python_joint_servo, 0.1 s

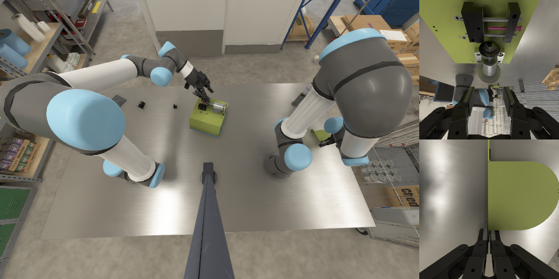R joints -93 -7 149 143 90 74, 179 -713 33, 0 0 -100, 23 -97 0, 2. L joints 17 7 111 114 45 -94, 433 -15 227, -25 -66 -71, 94 -35 -1, 47. Camera -102 -2 840, 39 -1 -92, -3 -100 0
right.servo_j([-1.622, -0.116, 2.608, 2.492, 1.573, 1.290])
right.gripper.move(0.002)
left.servo_j([0.303, 0.118, 1.937, 1.994, 0.788, -1.643])
left.gripper.move(0.047)

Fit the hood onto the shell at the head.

right.servo_j([-1.623, -0.193, 2.576, 2.388, 1.560, 1.280])
right.gripper.move(0.000)
left.servo_j([0.330, 0.118, 1.865, 1.908, 0.819, -1.522])
left.gripper.move(0.040)
